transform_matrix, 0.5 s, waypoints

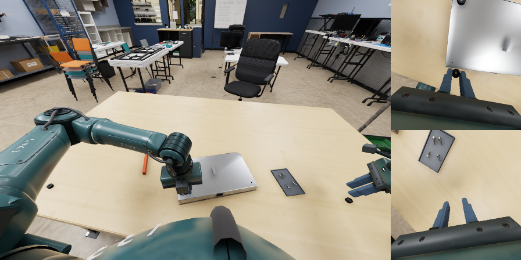R 408 -484 83, 2 26 -96, 87 -47 -11, 30. L 300 82 91, 0 -5 -100, 27 -96 5, 18. Base. Head 10 41. Camera 112 15 529, 74 13 -66, 17 -98 0
right matrix: 0.486 0.874 0.019 0.408 0.841 -0.473 0.264 -0.484 0.239 -0.112 -0.964 0.083; gripper: 0.030
left matrix: 0.962 0.272 0.004 0.300 0.272 -0.961 -0.048 0.082 -0.010 0.047 -0.999 0.091; gripper: 0.018
base: 0.000 0.000 0.000
head: 0.174 0.715

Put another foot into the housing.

right matrix: 0.497 0.868 -0.001 0.405 0.868 -0.497 0.005 -0.520 0.004 -0.003 -1.000 0.044
left matrix: 0.963 0.269 -0.005 0.295 0.269 -0.963 -0.002 0.092 -0.005 0.001 -1.000 0.070; gripper: 0.014
head: 0.171 0.715
